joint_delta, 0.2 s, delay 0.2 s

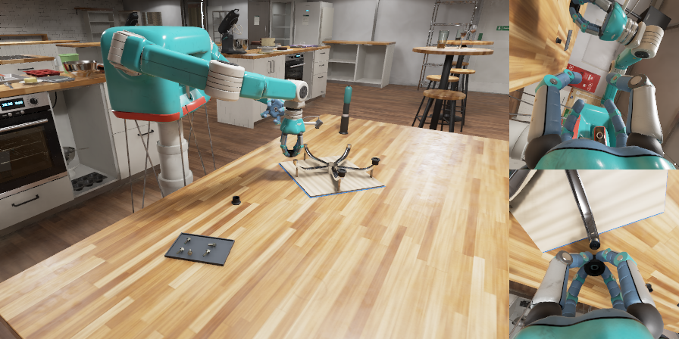R joints 76 28 -79 75 -98 78 6, 506 -96 101, 0 0 -100, -57 -82 0, 17, tips 0 -12 122, 13 0 123, 0 19 123, -17 0 123. L joints 26 45 -42 97 -37 48 -27, 404 88 190, 0 -100 0, 93 0 37, 50, tips 0 32 123, 32 0 123, 0 -31 123, -32 0 123. Torso joints 466. Base. Camera 623 -1159 512, -21 89 -41, 97 23 0

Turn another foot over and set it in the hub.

R499484499466500495481485t500507497i487503493m502482490r517505491 L500500500500500500500499t500500500i500500500m500500500r500500500 B500500500
